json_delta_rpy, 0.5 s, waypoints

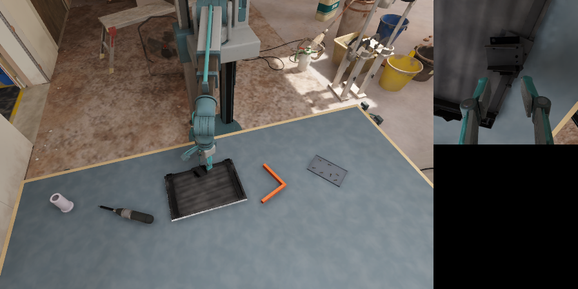R 628 -199 71, -1 -5 -100, -91 -41 3, 39. Base. Camera 1177 -277 909, -59 14 -79, 27 96 -3

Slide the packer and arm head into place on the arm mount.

{"arm": {"position": {"x": -0.2, "y": -0.1, "z": -2.0}, "grip": 0.39}}
